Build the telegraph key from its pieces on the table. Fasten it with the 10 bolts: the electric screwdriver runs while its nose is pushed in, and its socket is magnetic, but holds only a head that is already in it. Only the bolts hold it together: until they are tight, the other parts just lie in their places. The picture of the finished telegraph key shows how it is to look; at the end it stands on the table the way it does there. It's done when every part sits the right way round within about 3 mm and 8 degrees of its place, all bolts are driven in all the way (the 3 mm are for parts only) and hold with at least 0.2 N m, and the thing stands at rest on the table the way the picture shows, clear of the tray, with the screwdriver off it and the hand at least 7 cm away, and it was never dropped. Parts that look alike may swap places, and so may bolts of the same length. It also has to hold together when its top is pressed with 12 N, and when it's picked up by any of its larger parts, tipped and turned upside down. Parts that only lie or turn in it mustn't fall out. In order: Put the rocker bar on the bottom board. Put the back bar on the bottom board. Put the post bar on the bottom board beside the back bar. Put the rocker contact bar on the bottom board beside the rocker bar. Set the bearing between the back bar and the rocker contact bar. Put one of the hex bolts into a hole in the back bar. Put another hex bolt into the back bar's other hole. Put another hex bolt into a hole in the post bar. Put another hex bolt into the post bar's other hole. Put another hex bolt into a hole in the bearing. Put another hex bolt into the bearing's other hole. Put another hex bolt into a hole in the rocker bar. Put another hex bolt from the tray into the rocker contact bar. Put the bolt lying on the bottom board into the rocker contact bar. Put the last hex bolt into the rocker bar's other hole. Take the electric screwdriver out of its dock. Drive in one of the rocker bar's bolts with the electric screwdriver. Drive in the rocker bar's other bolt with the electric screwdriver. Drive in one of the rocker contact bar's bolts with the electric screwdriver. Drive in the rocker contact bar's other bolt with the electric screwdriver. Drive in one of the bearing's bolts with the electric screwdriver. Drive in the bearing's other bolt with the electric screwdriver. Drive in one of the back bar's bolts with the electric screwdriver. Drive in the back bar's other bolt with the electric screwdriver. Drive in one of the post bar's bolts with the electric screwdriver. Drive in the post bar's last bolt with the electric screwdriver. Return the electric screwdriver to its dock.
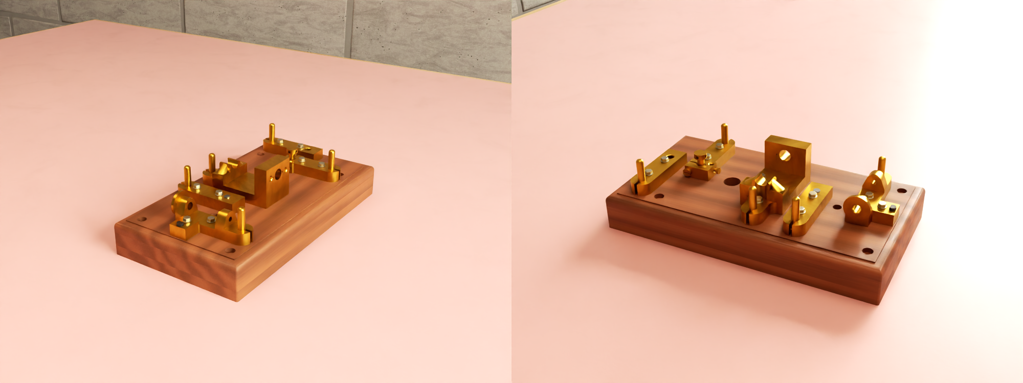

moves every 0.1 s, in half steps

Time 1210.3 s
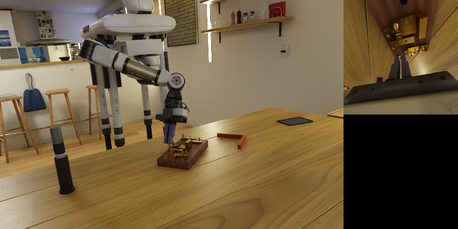C514 R492581465482592466589501455006e422493505

R513494505552498474500
R513498505553498472500
R514498503553500472500
R514502506555500474500
R514502506555498474500
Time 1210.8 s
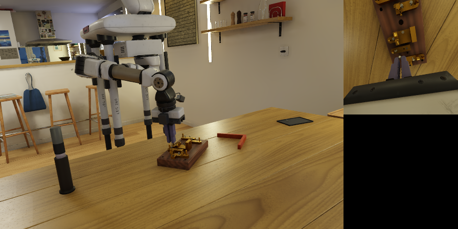C514 R496581467507598516590500456006e415507505

R514502506553498475500
R514502506553498475500
R513506505549500477500
R510508505543500479500
R508512506536498483500
